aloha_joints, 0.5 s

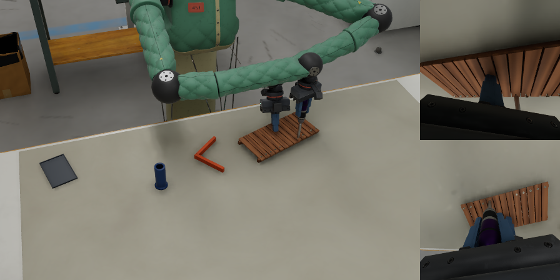R joints 79 7 -83 93 -101 97 69, 694 220 158, 1 0 -100, 27 -96 1, 29. L joints 82 50 -106 130 45 -72 82, 630 150 37, 42 -6 -90, 15 99 0, 0. Torso joints 627. Base. Camera 1988 -551 1357, -70 22 -68, 29 96 1
[1.434, 0.875, -1.849, 2.271, 0.792, -1.250, 1.425, 0.00, 1.387, 0.125, -1.443, 1.629, -1.758, 1.684, 1.208, 0.27, 0.627, 0.000, 0.000, 0.000]

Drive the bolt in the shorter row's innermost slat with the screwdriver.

[1.430, 0.873, -1.852, 2.265, 0.792, -1.246, 1.423, 0.00, 1.382, 0.126, -1.446, 1.628, -1.765, 1.678, 1.207, 0.18, 0.626, 0.000, 0.000, 0.000]
